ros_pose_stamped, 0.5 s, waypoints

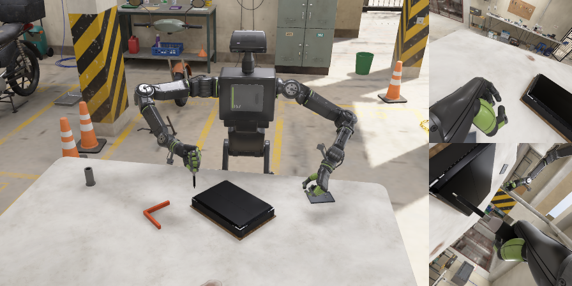R 570 -204 229, 96 25 -11, -26 96 -8, 0, tips 35 63 103, 20 36 69, 6 34 70, -9 31 64, -22 31 60. L 501 267 92, 11 -78 -61, -97 -23 13, 2, tips 18 -35 106, 18 -60 108, 6 -43 74, -10 -40 66, -21 -39 60. Base. Camera 2047 35 1147, -88 -9 -47, -10 100 -1
right_pose: {position: {x: 0.5701, y: -0.2042, z: 0.2286}, orientation: {x: -0.126, y: 0.733, z: 0.058, w: 0.666}}
right_gripper: {position: 0.0000}
right_thumb: {thumb_x: 0.0350, thumb_y: 0.0627, thumb_z: 0.1032}
right_index: {index_x: 0.0198, index_y: 0.0365, index_z: 0.0690}
right_middle: {middle_x: 0.0056, middle_y: 0.0343, middle_z: 0.0696}
right_ring: {ring_x: -0.0095, ring_y: 0.0313, ring_z: 0.0643}
right_little: {little_x: -0.0221, little_y: 0.0314, little_z: 0.0601}
left_pose: {position: {x: 0.5010, y: 0.2672, z: 0.0924}, orientation: {x: 0.721, y: -0.534, z: 0.307, w: 0.316}}
left_gripper: {position: 0.0017}
left_thumb: {thumb_x: 0.0178, thumb_y: -0.0347, thumb_z: 0.1062}
left_index: {index_x: 0.0182, index_y: -0.0596, index_z: 0.1078}
left_middle: {middle_x: 0.0064, middle_y: -0.0431, middle_z: 0.0740}
left_ring: {ring_x: -0.0096, ring_y: -0.0401, ring_z: 0.0661}
left_little: {little_x: -0.0210, little_y: -0.0393, little_z: 0.0597}
base: {forward: 0.0000, left: 0.0000, turn_left: 0.000}

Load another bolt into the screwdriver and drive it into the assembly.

right_pose: {position: {x: 0.5741, y: -0.2038, z: 0.2266}, orientation: {x: -0.124, y: 0.733, z: 0.057, w: 0.666}}
right_thumb: {thumb_x: 0.0347, thumb_y: 0.0650, thumb_z: 0.1019}
right_index: {index_x: 0.0192, index_y: 0.0446, index_z: 0.0580}
right_middle: {middle_x: 0.0051, middle_y: 0.0462, middle_z: 0.0589}
right_ring: {ring_x: -0.0108, ring_y: 0.0423, ring_z: 0.0494}
right_little: {little_x: -0.0201, little_y: 0.0403, little_z: 0.0502}
left_pose: {position: {x: 0.5052, y: 0.2656, z: 0.0904}, orientation: {x: 0.720, y: -0.535, z: 0.307, w: 0.318}}
left_gripper: {position: 0.0022}
left_thumb: {thumb_x: 0.0178, thumb_y: -0.0346, thumb_z: 0.1062}
left_index: {index_x: 0.0179, index_y: -0.0601, index_z: 0.1077}
left_middle: {middle_x: 0.0063, middle_y: -0.0435, middle_z: 0.0734}
left_ring: {ring_x: -0.0097, ring_y: -0.0404, ring_z: 0.0654}
left_little: {little_x: -0.0213, little_y: -0.0390, little_z: 0.0590}
base: {forward: 0.1027, left: -0.0146, turn_left: 0.264}
